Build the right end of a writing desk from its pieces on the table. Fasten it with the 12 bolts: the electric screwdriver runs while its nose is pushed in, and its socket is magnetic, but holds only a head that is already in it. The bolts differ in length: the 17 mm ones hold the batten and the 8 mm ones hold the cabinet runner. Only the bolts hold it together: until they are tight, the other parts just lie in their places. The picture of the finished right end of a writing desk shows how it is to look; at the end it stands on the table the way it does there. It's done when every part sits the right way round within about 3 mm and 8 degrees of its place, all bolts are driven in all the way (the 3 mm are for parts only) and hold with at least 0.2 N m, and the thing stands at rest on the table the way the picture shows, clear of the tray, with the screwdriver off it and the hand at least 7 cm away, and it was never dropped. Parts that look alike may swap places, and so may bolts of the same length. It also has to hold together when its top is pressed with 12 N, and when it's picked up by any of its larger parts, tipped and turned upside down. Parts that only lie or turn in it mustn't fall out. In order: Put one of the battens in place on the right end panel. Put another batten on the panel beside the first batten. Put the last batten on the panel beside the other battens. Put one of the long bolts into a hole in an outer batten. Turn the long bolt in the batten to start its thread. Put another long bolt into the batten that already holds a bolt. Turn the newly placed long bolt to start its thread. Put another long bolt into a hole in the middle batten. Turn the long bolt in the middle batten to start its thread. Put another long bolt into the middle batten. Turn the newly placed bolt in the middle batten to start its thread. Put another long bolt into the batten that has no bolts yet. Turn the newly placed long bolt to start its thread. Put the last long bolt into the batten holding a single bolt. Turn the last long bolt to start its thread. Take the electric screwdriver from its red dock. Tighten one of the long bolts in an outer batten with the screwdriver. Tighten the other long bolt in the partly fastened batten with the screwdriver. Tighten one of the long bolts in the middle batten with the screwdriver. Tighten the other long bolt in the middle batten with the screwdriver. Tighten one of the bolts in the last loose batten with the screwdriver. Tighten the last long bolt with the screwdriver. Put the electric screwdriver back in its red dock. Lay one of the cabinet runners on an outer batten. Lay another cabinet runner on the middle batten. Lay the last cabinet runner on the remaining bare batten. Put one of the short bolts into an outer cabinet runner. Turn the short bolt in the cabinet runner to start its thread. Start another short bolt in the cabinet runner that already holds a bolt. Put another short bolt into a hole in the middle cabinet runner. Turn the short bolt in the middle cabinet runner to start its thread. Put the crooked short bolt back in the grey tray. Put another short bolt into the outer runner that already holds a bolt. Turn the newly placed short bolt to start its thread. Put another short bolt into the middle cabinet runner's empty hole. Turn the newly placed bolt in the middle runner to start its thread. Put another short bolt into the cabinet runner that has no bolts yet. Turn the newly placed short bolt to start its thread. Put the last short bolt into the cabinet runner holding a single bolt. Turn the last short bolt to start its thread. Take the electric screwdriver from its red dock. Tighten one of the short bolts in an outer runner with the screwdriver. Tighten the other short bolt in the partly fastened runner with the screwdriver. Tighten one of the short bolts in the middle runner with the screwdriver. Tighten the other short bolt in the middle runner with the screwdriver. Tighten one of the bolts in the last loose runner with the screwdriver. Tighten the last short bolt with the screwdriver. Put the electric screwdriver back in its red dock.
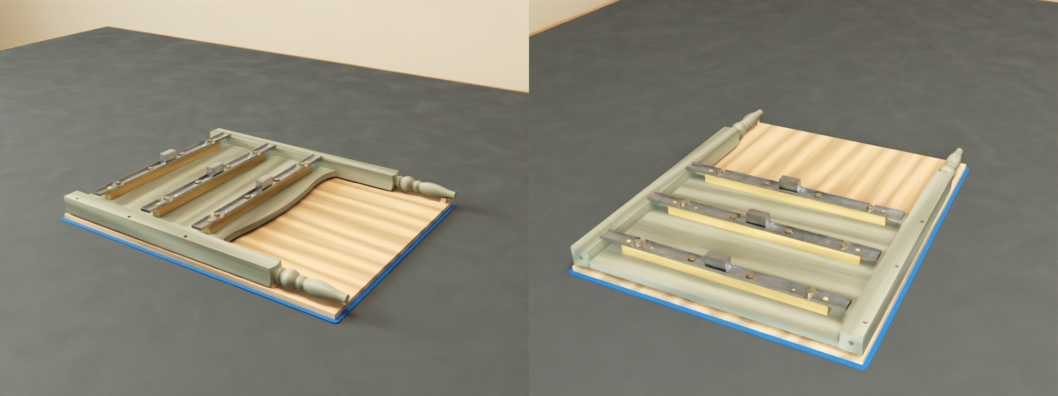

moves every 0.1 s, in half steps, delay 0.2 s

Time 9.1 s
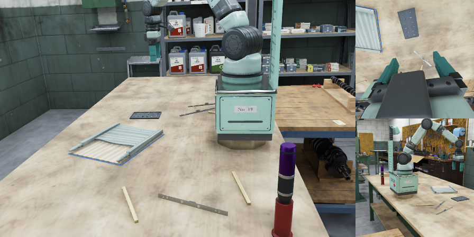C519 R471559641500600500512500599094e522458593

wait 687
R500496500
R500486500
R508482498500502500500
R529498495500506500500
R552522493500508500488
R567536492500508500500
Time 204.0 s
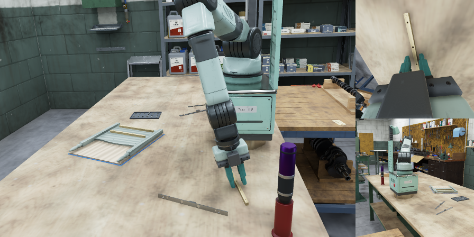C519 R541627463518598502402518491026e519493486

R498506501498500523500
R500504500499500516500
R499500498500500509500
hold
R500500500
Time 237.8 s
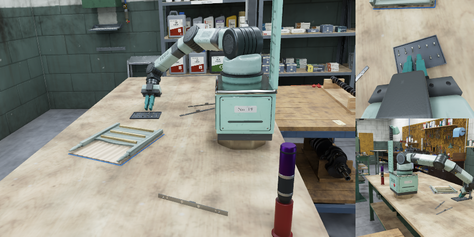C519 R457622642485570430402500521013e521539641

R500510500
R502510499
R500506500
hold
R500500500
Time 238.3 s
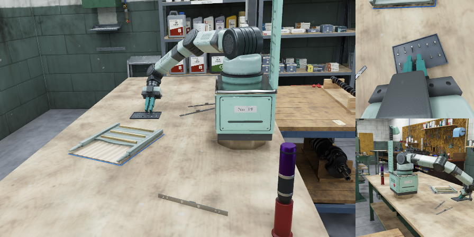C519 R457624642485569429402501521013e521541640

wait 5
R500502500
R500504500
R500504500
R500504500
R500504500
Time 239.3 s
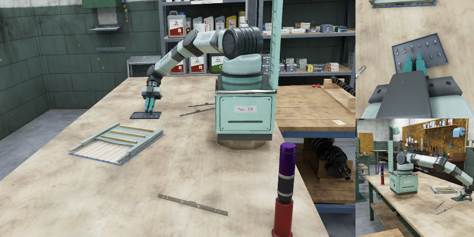C519 R457625642485569429402500521013e520542640

R500506500
hold
R500504500
R500504500
R500500500
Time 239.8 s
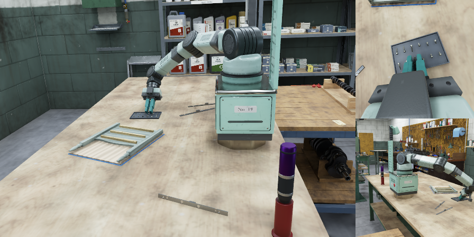C519 R457626642485569429402500521013e520543640

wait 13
R500500500500500500496
hold
R502500499500500500496
R502500499500500500497
R500500500
hold
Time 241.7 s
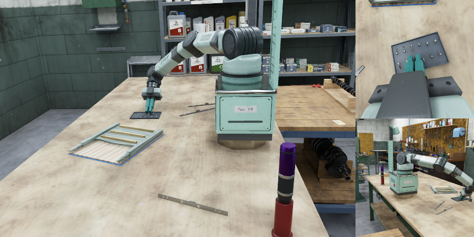C519 R458626642485569429402500521006e520543640

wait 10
R500498500
R500490500
R500480500
R498468496508502498500
R495458489516504497500
R491450473528506493500
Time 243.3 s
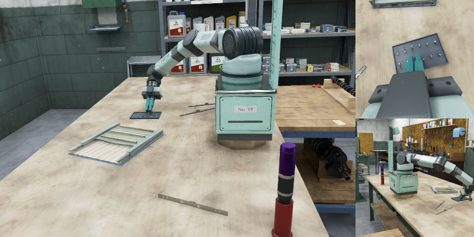C519 R457623642485570430402500521006e521537641

R489450454538506491500
R483454437543506488500
R480464427547508486500
R479474419547510486500
R478482417546508484500
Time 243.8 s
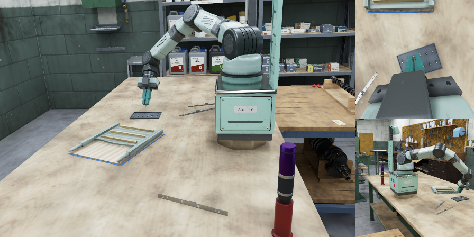C519 R454611631488589456404500527006e518503633

R477490416547508482500
R478494417547508482500
R479498417545508483500
R482502422543508483500
R480506423542508482500
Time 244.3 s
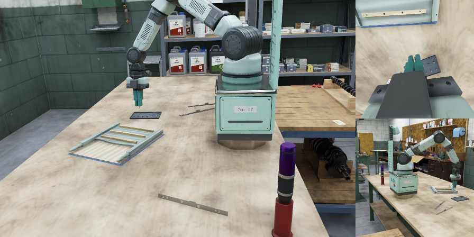C519 R449608607501600502406500535006e494483596

R480514427542508482500
R483518437539508483500
R485520441535506485500
R487522455529506486500
R490524465524504486500
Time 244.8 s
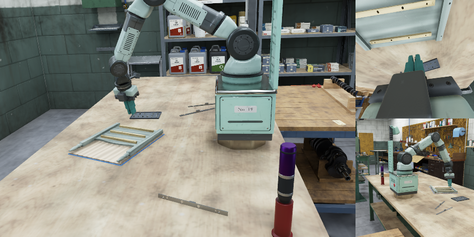C519 R444611589517591537409499542006e479490558

R494524478520504490500
R497522484516504492500
R499518494511502495500
R500516496506500495500
R499512498505500497500
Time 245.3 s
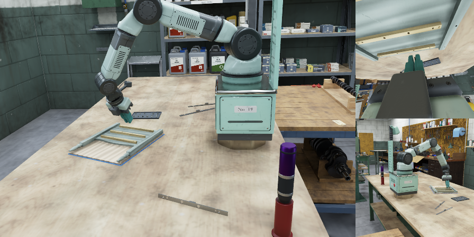C519 R442617583526582551411500545006e474502545

R499510498504502498500
hold
R500502500502500499500
hold
hold
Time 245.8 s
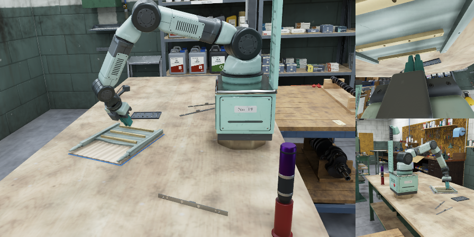C519 R442618583527580553411500546006e473505544

hold
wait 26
R501502502
R502504504
R502504504
R501504502
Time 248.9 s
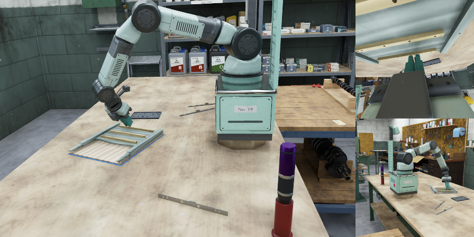C519 R442619583527580554411500545006e473506544

R501504502
hold
R500502500
hold
hold
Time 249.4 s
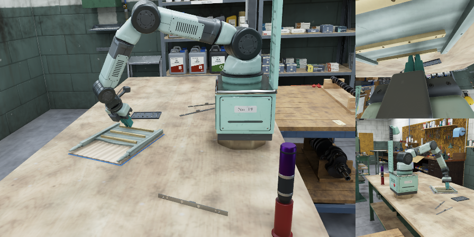C519 R443620583527580554411500546006e473506544

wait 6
R500504500
R500506500
hold
R500504500
R500506500
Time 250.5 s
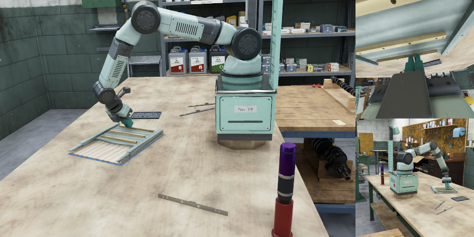C519 R443621583527580554411500545006e473507544

hold
R500504500
R500504500
R501506502
hold
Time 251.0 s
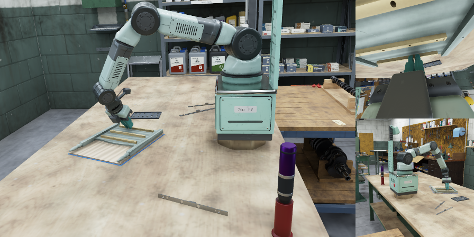C519 R443622583527580554411500545006e473508544

hold
hold
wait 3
R500500500500500500510
hold
R499500498
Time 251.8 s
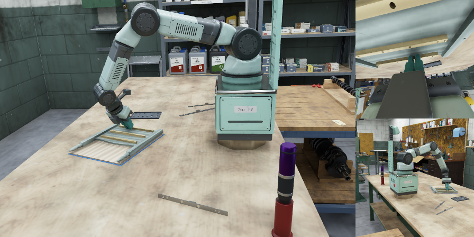C519 R443622583527580554411500545006e473508544

hold
hold
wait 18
R501498502496500502503
R502498504487500506500
R502496504477500511500
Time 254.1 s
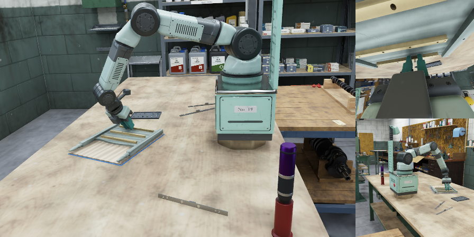C519 R443622583527580554411500545016e473508544

R504496503464500518500
R502494504456500524500
R502496504452500525500
R503496505451494524500
R503498505456480519500
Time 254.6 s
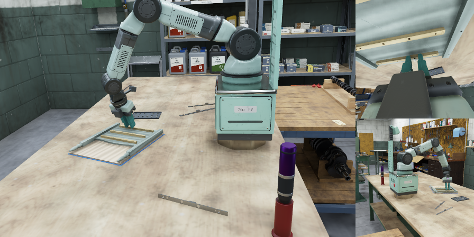C519 R443621584514595528411500545019e477494564

R502498504467458514500
R501500502483436506500
R500500500492420502500
R500502500497414499500
R501502502500410500500
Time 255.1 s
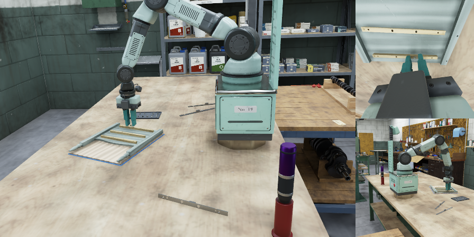C519 R444621585500600501400500509019e485492589

R500500500500408500500
R502500499500408500500
R500500500500408500500
R500500500500410500500
R500502500500414500500
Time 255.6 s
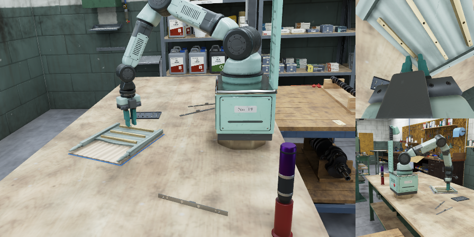C519 R444621585500600500428500431019e487495598

R502504499500424500500
R500502500500444500500
R500500500500466500500
hold
hold
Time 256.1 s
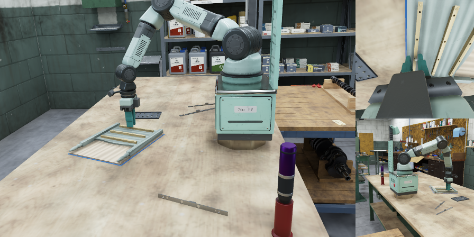C519 R444621585500600500488500401019e489498604

R501502502500500500500
hold
R500500500
hold
hold
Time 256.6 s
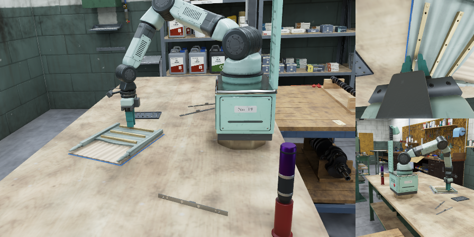C519 R444622585500600500490500401019e489498604

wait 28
R500500500500500500495
hold
R500500500500500500495
R500500500500500500496
R500500500500500500497
R500500500500500500497
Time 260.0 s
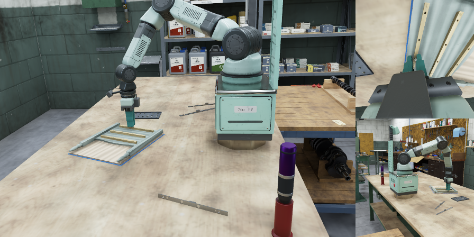C519 R444622585500600500490500401010e489498604

hold
R500500500500500500497
hold
hold
hold
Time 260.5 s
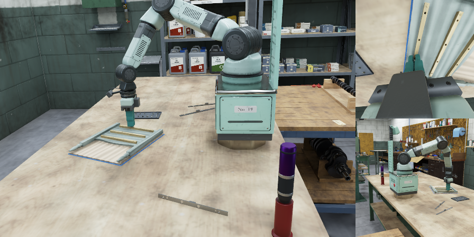C519 R444622585500600500490500401006e489498604

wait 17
R500502500
hold
R501504497
hold
R502502499
R501500502
R502502504
hold
hold
R501502502
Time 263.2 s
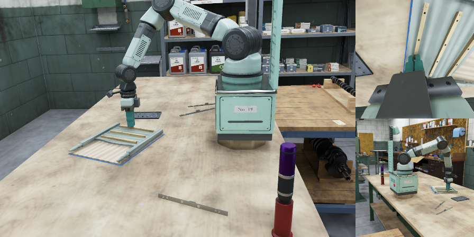C519 R444622585500600500490500401006e489498604

hold
R501502502499514498500
R501502502499532498500
R500502500500556500500
R500502500502576499500
R500500500502588499500
R500502500502594499500
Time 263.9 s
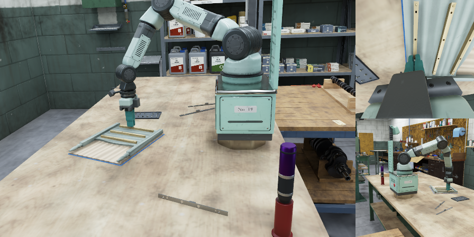C519 R444622585500600499461499408006e488497601

R500502500500596500500
R501502502500596500500
R501500502502596499500
R500502500502594499500
R500502500500596500500
